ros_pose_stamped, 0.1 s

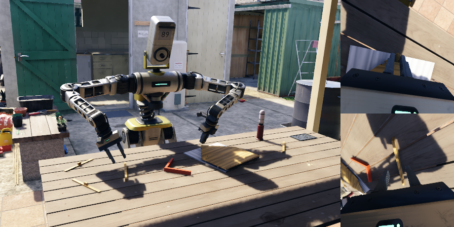R 418 -352 80, 18 41 -89, -26 -86 -44, 45. L 285 195 53, -39 -10 -91, -25 97 0, 15. Base. Camera 1764 -756 666, -87 43 -25, 44 90 3
right_pose: {position: {x: 0.4176, y: -0.3518, z: 0.0803}, orientation: {x: -0.962, y: 0.150, z: -0.061, w: 0.221}}
right_gripper: {position: 0.0446}
left_pose: {position: {x: 0.2846, y: 0.1946, z: 0.0534}, orientation: {x: 0.125, y: -0.970, z: 0.024, w: 0.205}}
left_gripper: {position: 0.0153}
base: {forward: 0.0000, left: 0.0000, turn_left: 0.000}

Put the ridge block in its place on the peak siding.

left_pose: {position: {x: 0.2855, y: 0.1951, z: 0.0504}, orientation: {x: 0.125, y: -0.970, z: 0.024, w: 0.205}}
left_gripper: {position: 0.0001}
base: {forward: -0.0002, left: 0.0000, turn_left: 0.000}
